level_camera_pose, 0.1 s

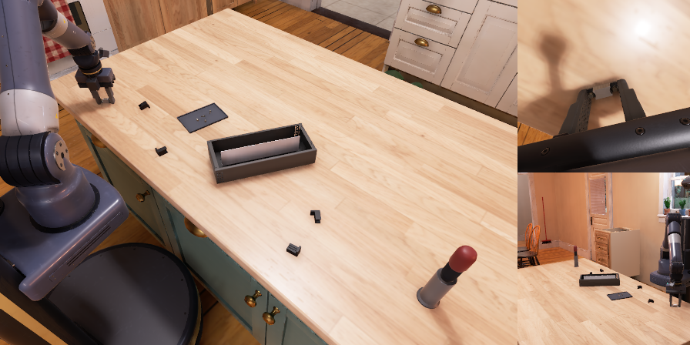R -545 735 1024, 0 100 8, 100 0 5, 38. Base. Camera 748, 0 74 68, 100 0 0
R364684506500600508600500505038 B500500500

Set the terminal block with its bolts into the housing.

R365681506500600509600500504034
